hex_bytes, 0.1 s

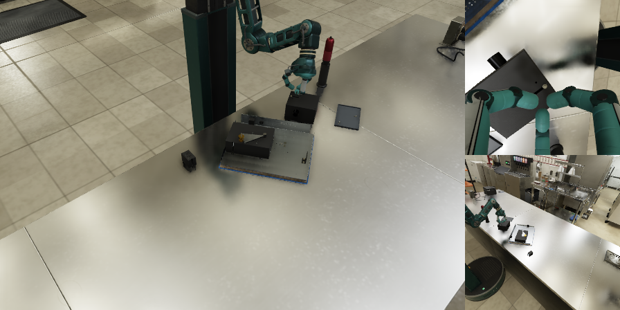R 250 832 1236, -17 98 10, -11 -12 99, 13, tips 0 -15 136, 13 8 136, -13 7 136. Base. Camera 932, 0 69 72, 100 0 0

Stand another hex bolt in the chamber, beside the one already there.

7707D87DB7CA723935E87800800800800800800800800800800800800
